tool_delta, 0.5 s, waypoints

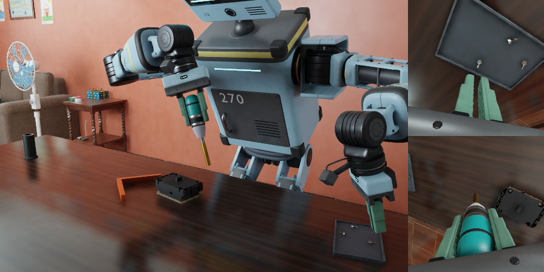R -19 190 918, 25 94 -22, -95 28 12, 35. L 355 366 696, 26 97 -2, 8 0 100, 9. Base. Camera 414, 0 25 97, 100 1 0

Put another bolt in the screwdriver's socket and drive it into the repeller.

R500500499500500500465 L509502530500490500502
